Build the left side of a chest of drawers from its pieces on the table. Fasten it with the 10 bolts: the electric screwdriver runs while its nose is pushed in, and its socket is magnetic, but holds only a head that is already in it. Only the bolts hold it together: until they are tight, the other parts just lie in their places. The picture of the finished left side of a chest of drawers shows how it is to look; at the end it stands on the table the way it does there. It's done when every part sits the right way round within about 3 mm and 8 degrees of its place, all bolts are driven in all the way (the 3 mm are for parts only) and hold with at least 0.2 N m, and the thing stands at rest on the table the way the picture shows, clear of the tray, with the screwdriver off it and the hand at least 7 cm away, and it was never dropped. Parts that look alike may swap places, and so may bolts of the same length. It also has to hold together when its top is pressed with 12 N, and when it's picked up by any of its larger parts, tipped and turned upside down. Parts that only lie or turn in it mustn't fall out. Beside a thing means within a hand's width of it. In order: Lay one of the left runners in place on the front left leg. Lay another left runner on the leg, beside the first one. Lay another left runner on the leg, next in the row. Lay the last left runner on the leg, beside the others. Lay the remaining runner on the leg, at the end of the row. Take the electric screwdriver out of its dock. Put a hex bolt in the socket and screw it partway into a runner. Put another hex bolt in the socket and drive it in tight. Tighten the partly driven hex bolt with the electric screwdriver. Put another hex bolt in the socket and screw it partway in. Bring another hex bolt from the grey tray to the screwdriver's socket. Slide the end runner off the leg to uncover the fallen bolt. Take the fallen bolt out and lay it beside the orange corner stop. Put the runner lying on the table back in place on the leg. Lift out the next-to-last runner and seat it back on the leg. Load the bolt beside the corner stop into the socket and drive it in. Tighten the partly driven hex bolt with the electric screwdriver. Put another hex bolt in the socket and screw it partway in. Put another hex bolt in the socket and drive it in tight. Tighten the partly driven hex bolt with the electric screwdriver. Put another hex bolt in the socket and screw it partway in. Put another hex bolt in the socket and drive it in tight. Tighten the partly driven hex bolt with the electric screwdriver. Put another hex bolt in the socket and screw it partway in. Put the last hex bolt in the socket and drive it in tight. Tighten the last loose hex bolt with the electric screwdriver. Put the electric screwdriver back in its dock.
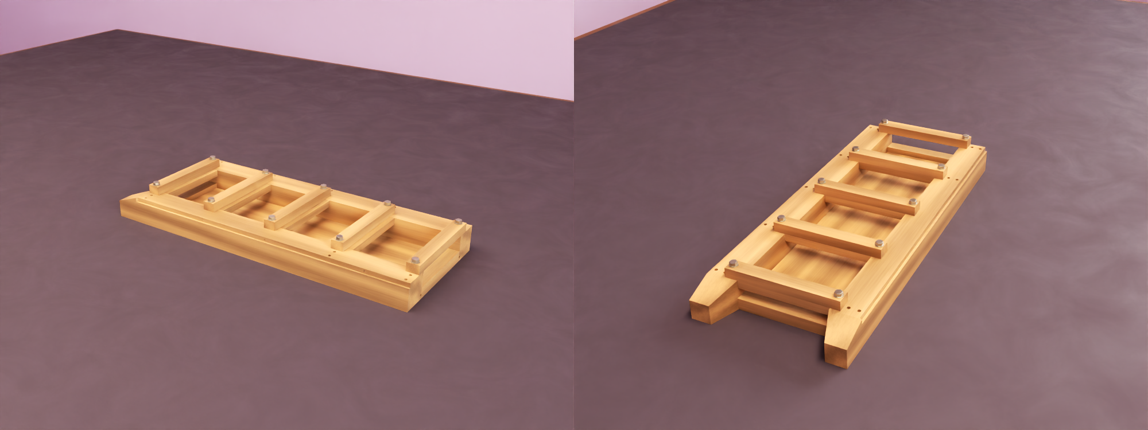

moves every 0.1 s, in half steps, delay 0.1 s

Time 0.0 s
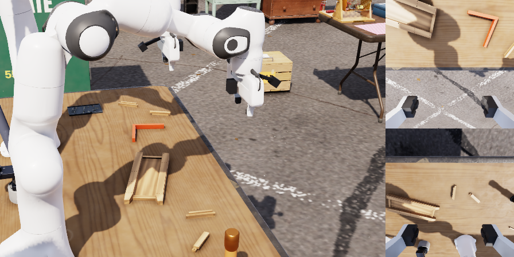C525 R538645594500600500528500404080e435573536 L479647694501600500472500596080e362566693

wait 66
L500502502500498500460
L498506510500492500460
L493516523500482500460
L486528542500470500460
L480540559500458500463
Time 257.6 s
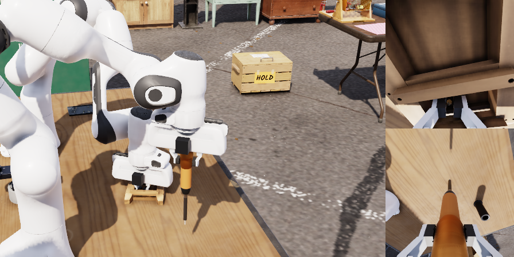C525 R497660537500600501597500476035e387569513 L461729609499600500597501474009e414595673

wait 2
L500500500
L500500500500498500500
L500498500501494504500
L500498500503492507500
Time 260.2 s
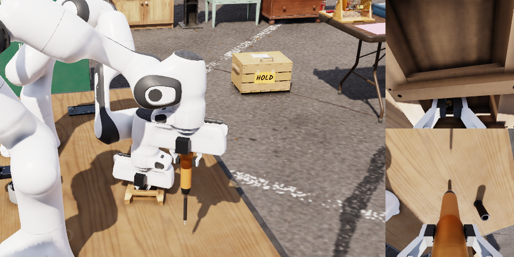C525 R497660537500600501597500476035e387569513 L461730609493600502598507479009e415596674

hold
hold
hold
hold
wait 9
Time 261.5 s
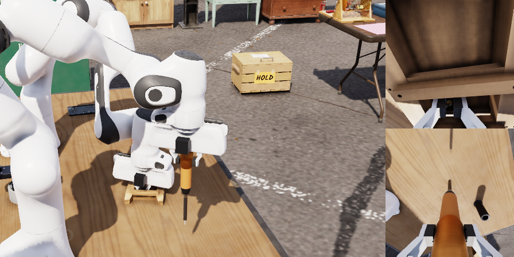C525 R497660537500600501597500476035e387569513 L461730609493600502598507479009e415596674

hold
hold
hold
hold
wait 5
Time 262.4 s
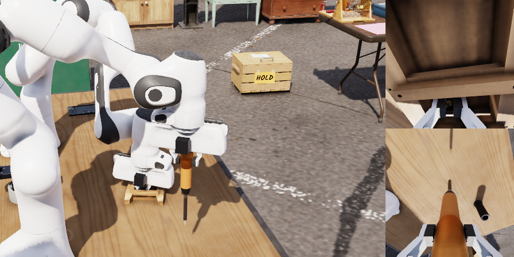C525 R497660537500600501597500476035e387569513 L461730609493600502598507479009e415596674

hold
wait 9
L500502502
L500500502
L500498502
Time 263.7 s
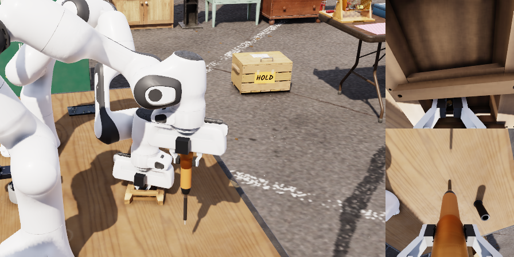C525 R497660537500600501597500476035e387569513 L461730610493600502598507479009e415596674

L500498500
hold
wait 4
L500502500
hold
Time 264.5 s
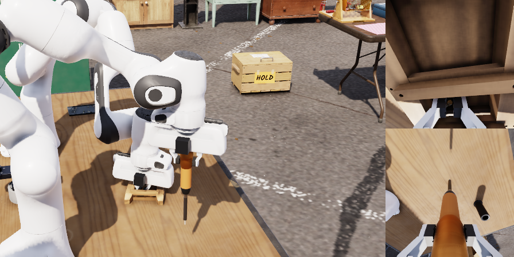C525 R497660537500600501597500476035e387569513 L461729610493600502598507479009e415596674

L500500500
hold
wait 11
L500500500500498500503
L500500500500498500503
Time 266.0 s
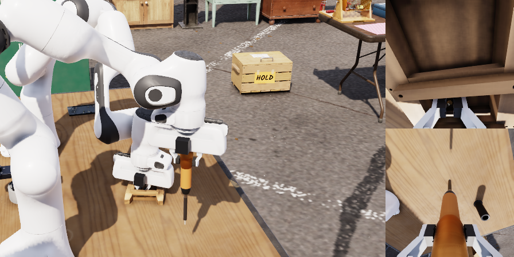C525 R497660537500600501597500476035e387569513 L461729610493600502598507480009e415596674

L500500500500500500503
L500500500500500500496
hold
hold
hold
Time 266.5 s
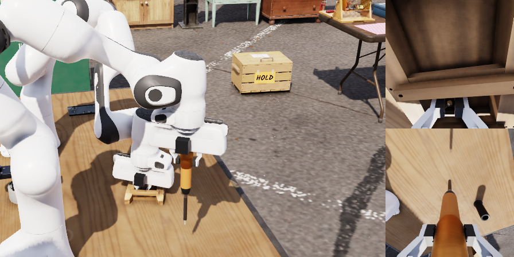C525 R497660537500600501597500476035e387569513 L461729610493600502598507480012e415596674

hold
hold
hold
hold
L500500500500500500497
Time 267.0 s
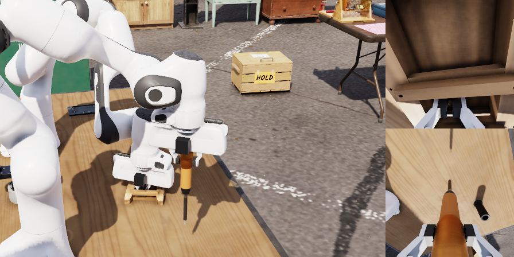C525 R497660537500600501597500476035e387569513 L461729610493600502598507480007e415596674

hold
hold
L500500500500500500507
hold
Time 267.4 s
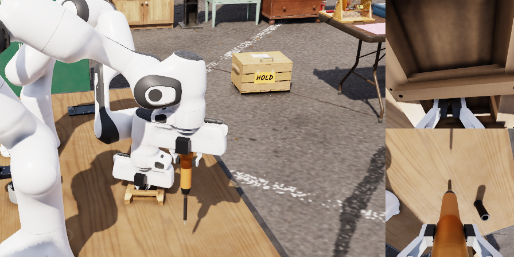C525 R497660537500600501597500476035e387569513 L461729610493600502598507480006e415596674

hold
hold
hold
hold
hold
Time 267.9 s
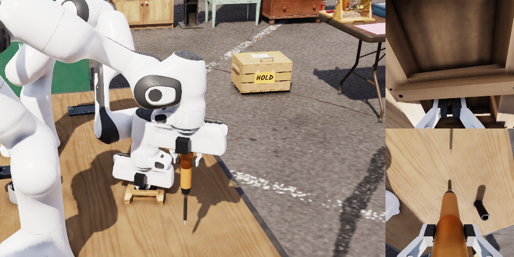C525 R497660537500600501597500476035e387569513 L461729610493600502598507480006e415596674

hold
hold
hold
Le505502507
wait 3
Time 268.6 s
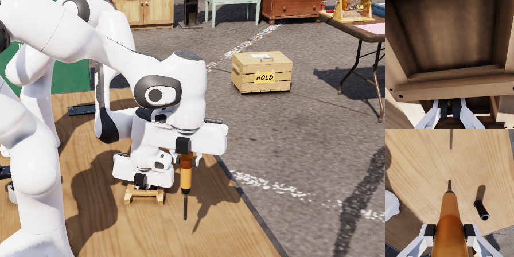C525 R497660537500600501597500476035e387569513 L461729610493600502598507480006e415597675

hold
hold
hold
hold
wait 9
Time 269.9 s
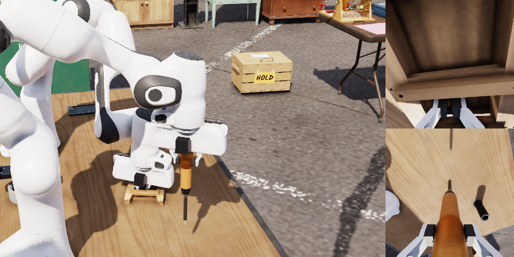C525 R497660537500600501597500476035e387569513 L461729610493600502598507480006e415597675

hold
hold
hold
hold
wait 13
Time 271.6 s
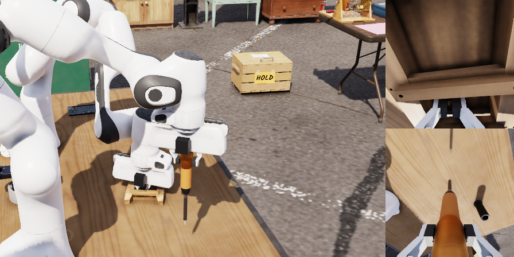C525 R497660537500600501597500476035e387569513 L461729610493600502598507480006e415597675

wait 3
L500498500
hold
L502496500
L504496503
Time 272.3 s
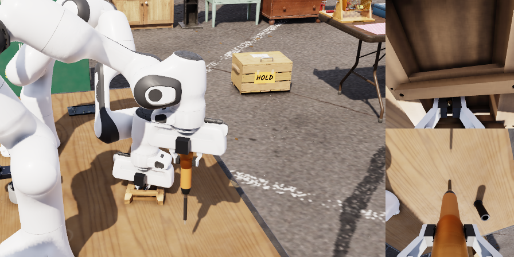C525 R497660537500600501597500476035e387569513 L461729610493600502598507480006e415596675

L505496505
L507498505500498498500
L509500506499496496500
L509498508497494493500
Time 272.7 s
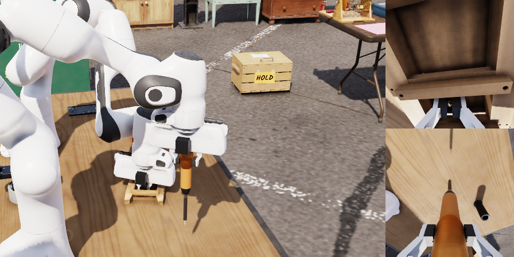C525 R497660537500600501597500476035e387569513 L463728611495600501598506482006e415596675

L507494507498492491500
L506490503498492491500
L502484500499494496500
L500478500
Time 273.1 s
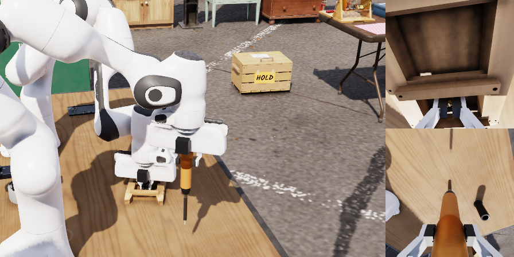C525 R497660537500600501597500476035e387569513 L464726612500600500599500487006e413594675

L500472500
L500470502
L500474502
L500480500
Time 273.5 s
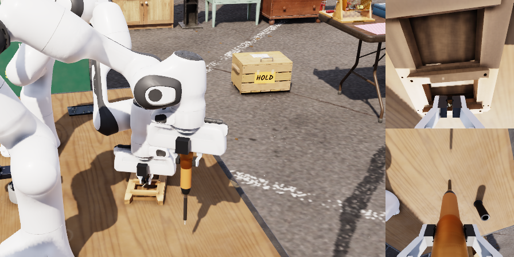C525 R497660537500600501597500476035e387569513 L464720612500600500599500487006e410590677

L500488498
hold
hold
hold
hold
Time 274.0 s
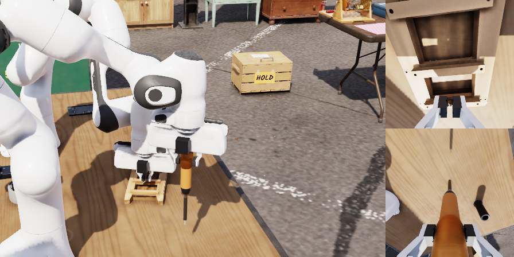C525 R497660537500600501597500476035e387569513 L464719612500600500599500487006e409589677

hold
hold
hold
hold
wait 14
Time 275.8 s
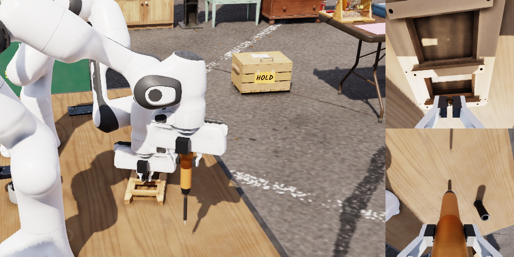C525 R497660537500600501597500476035e387569513 L464719612500600500599500487006e409589677

hold
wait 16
R500498502
R500498512 L499496504500498500500
R497500524 L500490508500494500500
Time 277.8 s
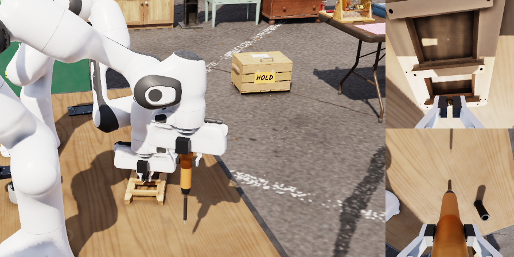C525 R497660537500600501597500476035e387569513 L464719612500600500599500487006e409589677

R496504542 L499484524500486500500
R496508560 L498482544500476500500
R495508580 L499484567500464500500
R490506596 L499488587500454502500
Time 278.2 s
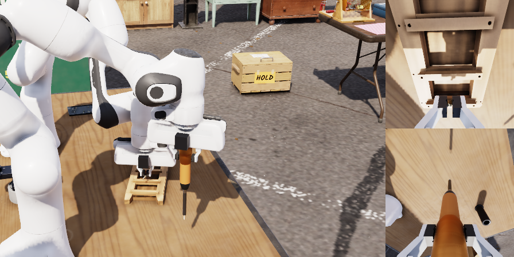C525 R497662548500600501597500476035e390568515 L464715619500600499600500501006e404584680

R481508600 L501488602500450502500
R473512599 L503488609500450500500
R467512597 L510494608502452500500
R463510595 L518500605502454502500
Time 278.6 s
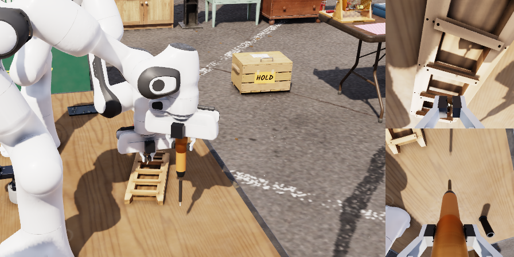C525 R492664569500600500597500476035e394567518 L464713641500600499592500538006e398579687

R458508592 L525498601502458500500
R452510589 L529496601502460500500
R450510582 L532496600502462500500
R453512574 L534496600500462500500
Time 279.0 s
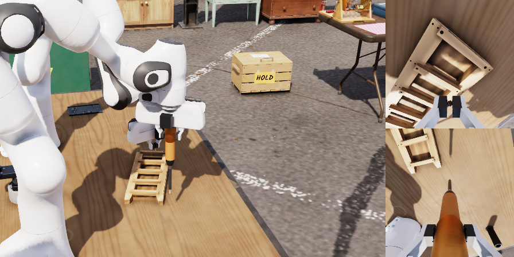C525 R482667589500600500597500476035e397567521 L469713663500600499576501565006e397578692

R462516560 L529496601500462500500
R471522543 L523496602502460500500
R483522525 L507496599502458498500
R492520511 L494496597502456498500
